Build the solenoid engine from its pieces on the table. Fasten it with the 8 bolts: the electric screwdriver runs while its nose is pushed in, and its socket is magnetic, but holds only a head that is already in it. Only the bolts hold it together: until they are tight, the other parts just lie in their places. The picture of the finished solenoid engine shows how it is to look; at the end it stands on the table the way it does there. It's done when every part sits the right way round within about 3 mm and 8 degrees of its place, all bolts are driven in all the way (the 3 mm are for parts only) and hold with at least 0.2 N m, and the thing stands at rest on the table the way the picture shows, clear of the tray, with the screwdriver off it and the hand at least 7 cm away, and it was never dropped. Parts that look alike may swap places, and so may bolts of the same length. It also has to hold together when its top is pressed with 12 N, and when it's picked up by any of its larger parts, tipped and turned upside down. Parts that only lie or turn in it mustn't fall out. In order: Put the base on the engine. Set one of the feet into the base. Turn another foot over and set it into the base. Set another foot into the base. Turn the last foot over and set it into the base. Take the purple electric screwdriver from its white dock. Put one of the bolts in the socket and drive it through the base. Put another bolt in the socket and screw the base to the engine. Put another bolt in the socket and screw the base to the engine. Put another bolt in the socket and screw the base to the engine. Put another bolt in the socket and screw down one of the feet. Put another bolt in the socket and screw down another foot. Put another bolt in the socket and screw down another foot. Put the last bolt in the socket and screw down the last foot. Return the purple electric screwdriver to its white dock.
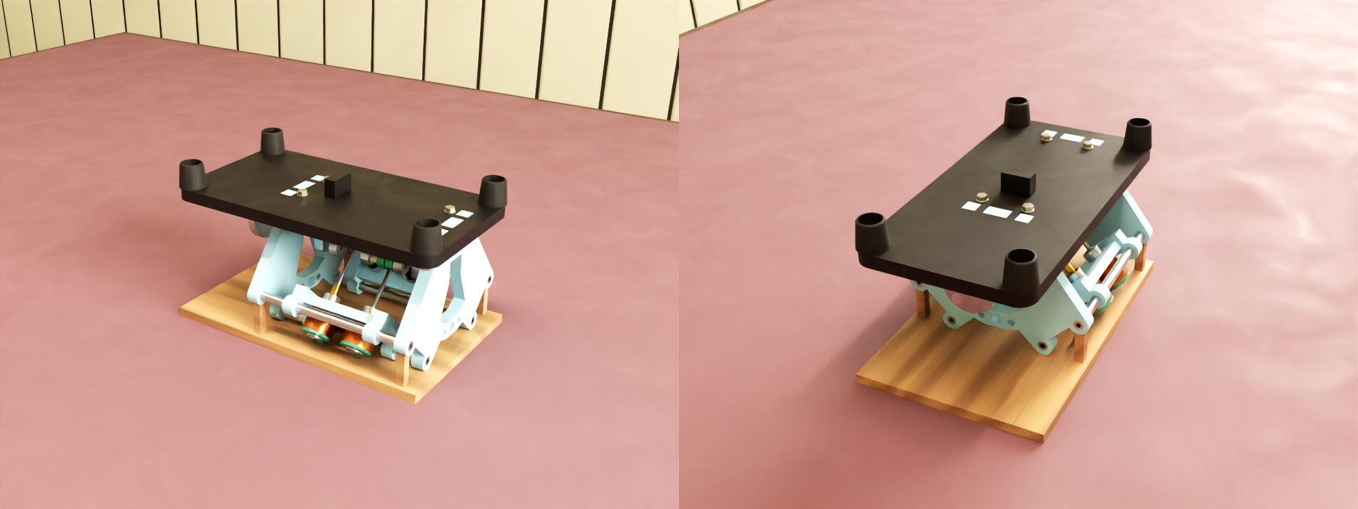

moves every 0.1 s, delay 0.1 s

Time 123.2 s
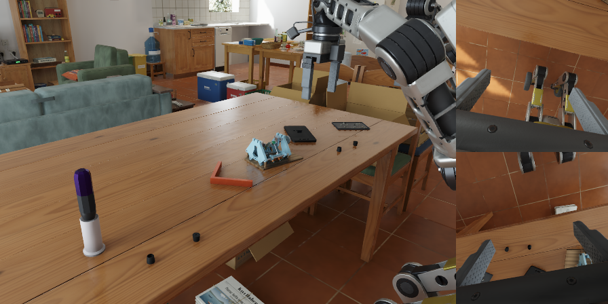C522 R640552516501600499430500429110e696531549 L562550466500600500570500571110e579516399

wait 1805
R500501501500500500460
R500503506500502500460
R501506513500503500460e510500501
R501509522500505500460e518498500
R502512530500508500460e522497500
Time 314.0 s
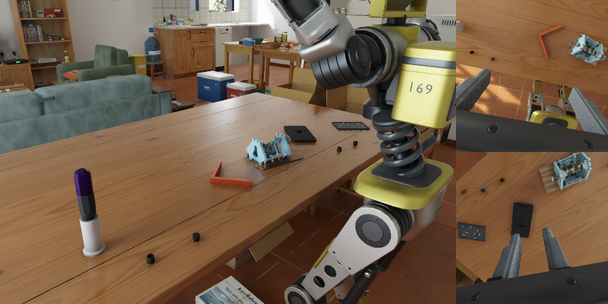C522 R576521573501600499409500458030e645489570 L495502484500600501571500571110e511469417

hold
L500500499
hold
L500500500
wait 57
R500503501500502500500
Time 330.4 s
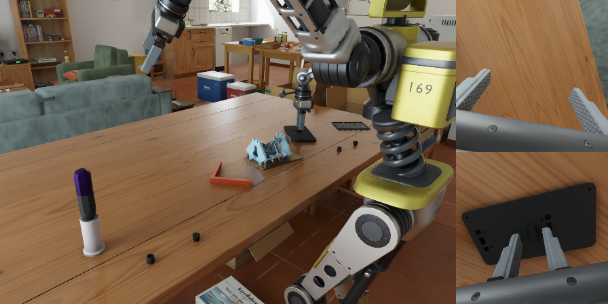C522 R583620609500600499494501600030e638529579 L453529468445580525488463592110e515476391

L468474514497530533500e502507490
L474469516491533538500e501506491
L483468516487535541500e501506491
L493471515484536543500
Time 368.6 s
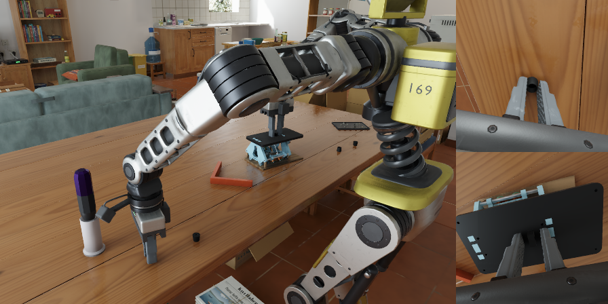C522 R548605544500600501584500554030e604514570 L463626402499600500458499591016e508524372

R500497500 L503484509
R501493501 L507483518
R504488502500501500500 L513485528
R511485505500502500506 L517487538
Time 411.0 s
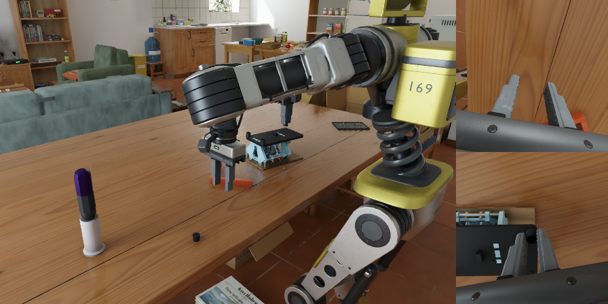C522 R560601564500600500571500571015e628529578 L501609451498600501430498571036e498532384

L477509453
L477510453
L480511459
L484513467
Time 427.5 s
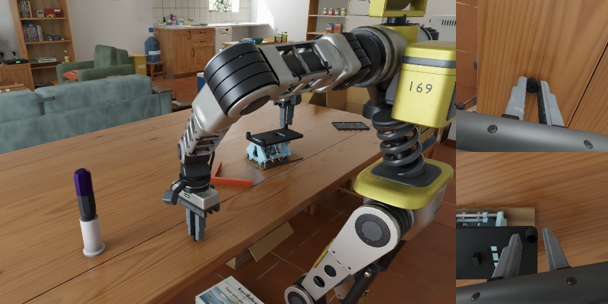C522 R560602564499600500571501571030e629530578 L487625421499600500430499571017e509523371

R497481495495500505500 L505477511503500496500
R495482493492500508500 L508475521506500493500
R492484490489500510500 L511476530509500491500
R490486488487500512500 L514478537512500489500
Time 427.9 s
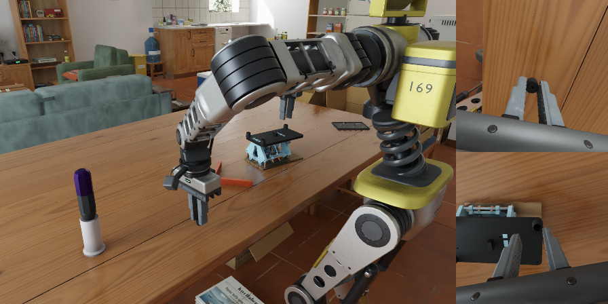C522 R559595562492599493570510570030e632528579 L489615427504600506430499571017e511520370

R490487487486500513500 L516479541513500487500
R491486487486500513500e517503500 L516478543514500486500
R491486487487500513500 L517477543514500486500
R490486488487500514500 L517477542513500487500
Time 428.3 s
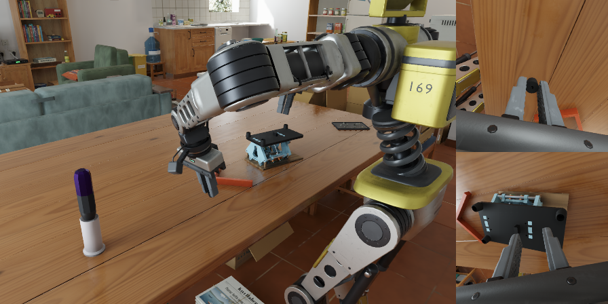C522 R555588557474593474566537566030e640529579 L496606444522595524429499571017e509522372

R490486488486500514500 L516477542513500487500
R491485488486500513500 L516477543514499487500
R491485488486500513500 L516477542514499487500e488506514
R490485488486500514500 L517477541513500487500
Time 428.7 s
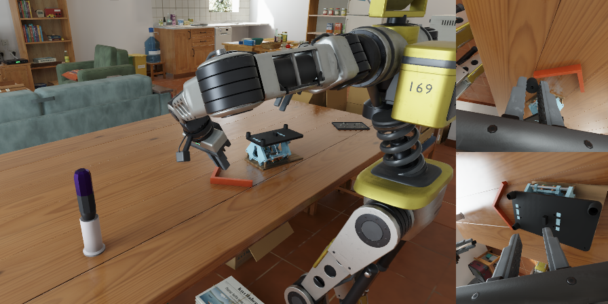C522 R550582551456579456556562555030e646533578 L503596462540582542429499570017e504526376

R491485489487500514500 L516477541514500487500
R492485488487500513500 L515477541514500486500
R492483488486500513500 L514476541514500486500e487509520
R491483489486500513500 L515475541513500487500
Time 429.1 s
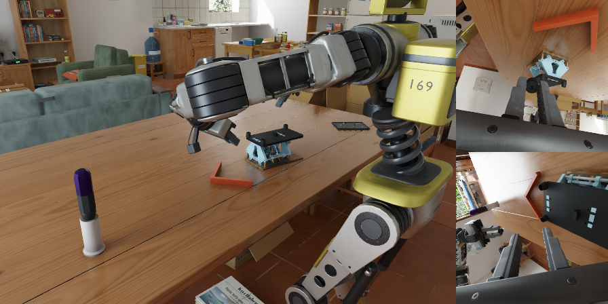C522 R546575546442558442541582541030e650537577 L510586480555562556429499570017e499530384

R492484490486500514500 L515474541513500488500
R492484489486500514500 L516475540514500487500
R492483489486500513500 L514474540514499486500
R492483490487500513500 L514474539513499486500
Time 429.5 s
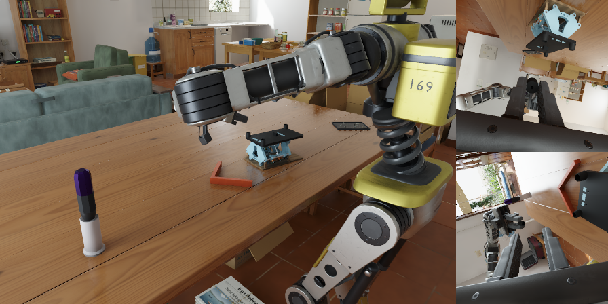C522 R543568541433532433523595522030e651545575 L517575499565537566429499570017e494536394

R493485490488500513500 L514475538513500487500
R493487490489500511500 L513477536512500489500
R491490490492500508500 L513482532510499491500
R490494489495500505500 L513487526507499493500e498513522
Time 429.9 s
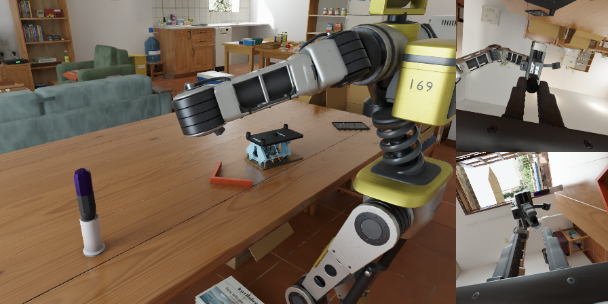C522 R539562537429506430505600504030e650554571 L523564515570511571429499570017e491545406

R491497489 L511492519504500495500
R492499490 L510496512502500498500
R493499492 L507499508
R495500494 L505500505
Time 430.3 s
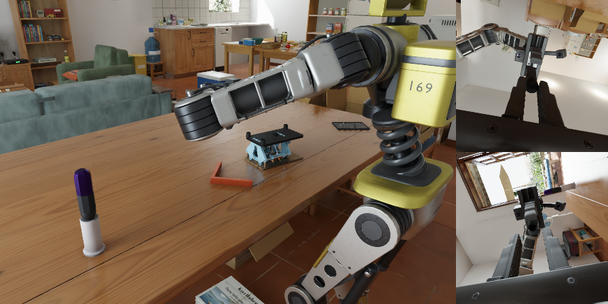C522 R535560533429500429500600500030e646557571 L528560524570501572428500570017e491549414

R497500497 L502501503
hold
hold
hold
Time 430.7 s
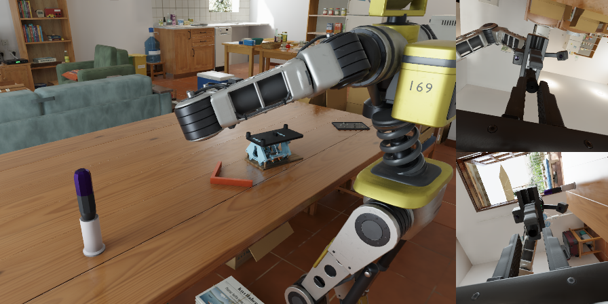C522 R534560531429500429500600500030e645558570 L530560526570501572428499570017e491550415

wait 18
R498500498
R497501496
R495501493
R493501492
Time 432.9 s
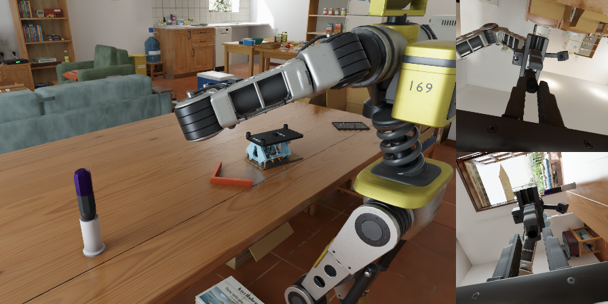C522 R533560530429500429500600500030e644558570 L530560526570501572428499570017e491550415

R494500493499501501500
R495500494
R498500496500500500500
R499500499
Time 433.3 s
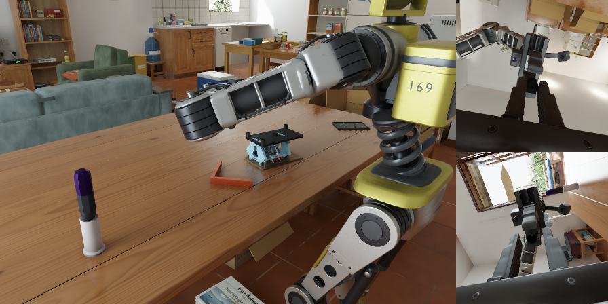C522 R530560527429499430499600499030e641560570 L530560526570501572428499570017e491550415

hold
R500500500500500500480
R500500500
hold
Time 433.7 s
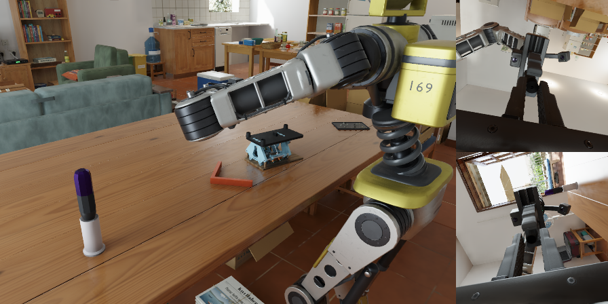C522 R530560527429499430500600499015e641559570 L530560526570501572428499570017e491550415

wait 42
L501499500500500500515
L501499500500500500513
L500500500
hold
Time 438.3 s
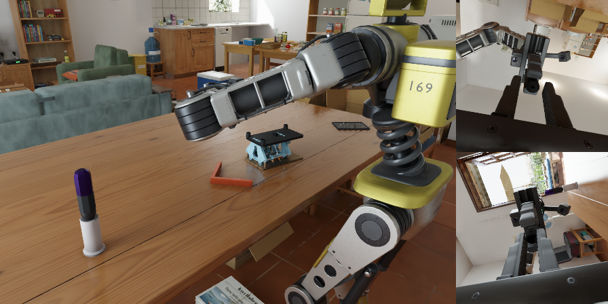C522 R530560527429499430500600499015e641559570 L530560526570501572428499570030e491550415

hold
L499500499
L496500496
R501500501 L491500490
R503500502 L485501483499500502500
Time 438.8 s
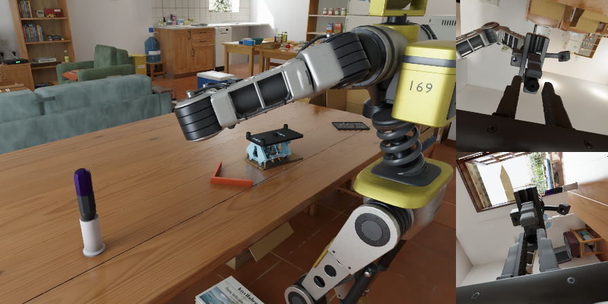C522 R530560527429499430500600499015e641559570 L529560525570501572428499570030e491550415

R506502505502500498500 L478501476498501505500
R509504507504500496500 L472502469496501509524
R511508508506500494500 L467504464494501513500
R513512507509500491500 L465505460492501516500e503472472
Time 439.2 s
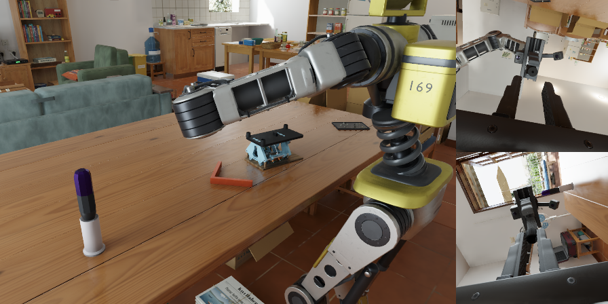C522 R533561529429503430503600502015e644557571 L520561515570508571429497570041e491544406

R515515506512500488500 L464506458491501517500
R515516506514500487500 L463506457491502517500
R515516506514500486500 L463505457491502517500
R515516506514500486500 L463505457491503517500
